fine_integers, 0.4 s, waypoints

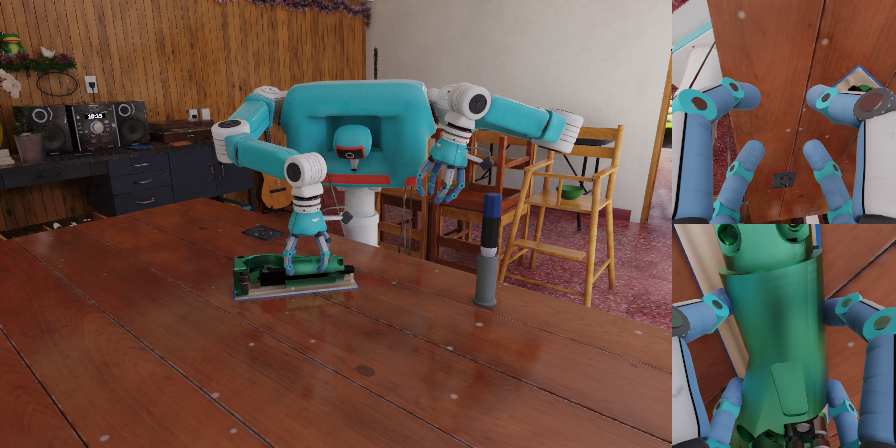R 520 -33 818, 0 -1 -100, 85 -53 1, 86, tips 0 -47 123, 38 0 123, 0 52 124, -49 0 124. L 410 240 959, 0 -29 -96, 96 28 -9, 45, tips 0 29 124, 30 0 123, 0 -30 123, -29 0 123. Base. Camera 1456 237 1216, -93 -20 -30, -21 98 -2
52048,-3312,81830,27416,15150,-37,8573,0,-4695,12284,3770,0,12293,0,5218,12367,-4854,0,12350,40990,23973,95937,17554,23714,-3526,4502,0,2882,12352,2966,0,12346,0,-2960,12314,-2929,0,12324,0,0,0

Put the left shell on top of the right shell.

52221,-3262,81953,27330,15113,-92,7114,0,-2562,11901,642,0,11072,0,1815,11761,-1421,0,11444,40962,23982,95949,17552,23709,-3520,4515,0,2805,12350,2925,0,12340,0,-2925,12327,-2879,0,12318,-9,-3,0
